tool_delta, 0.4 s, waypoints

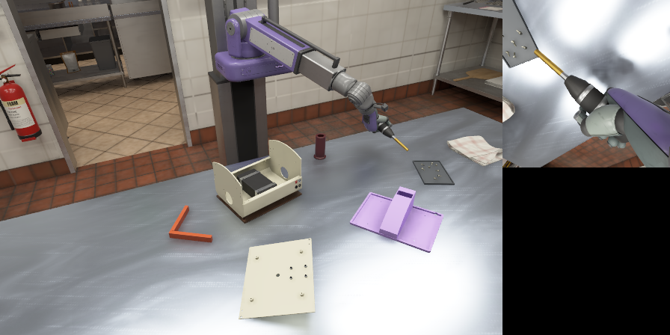R 507 621 1251, 86 26 43, -27 96 -4, 0, tips 37 65 102, 19 31 75, 5 29 74, -8 26 68, -20 28 65. Base. Camera 711, -3 53 84, 100 6 0

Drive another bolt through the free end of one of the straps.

R500500499499500500500t498510494i501500477m500500499r499502484l502500499 B550508500
